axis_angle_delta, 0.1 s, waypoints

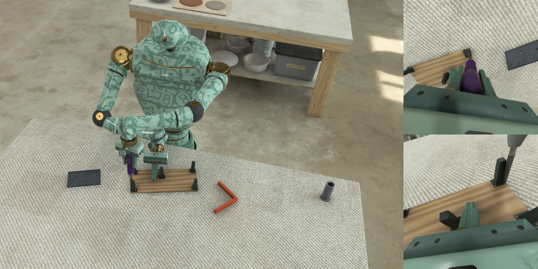R 505 40 22, 84 15 -52, 17 -99 0, 0. L 581 -41 167, 1 0 -100, -21 -98 0, 35. Base. Camera 1794 445 1441, -76 -12 -65, -21 98 7

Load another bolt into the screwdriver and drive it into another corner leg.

right position: 0.0 -0.1 -0.4; rotation: -0.33 0.94 -0.13 0.7; gripper: 0.0
left position: 0.0 0.0 -0.5; rotation: -0.79 0.61 -0.05 0.2; gripper: 2.5
base: 0.0 -0.1 0.0
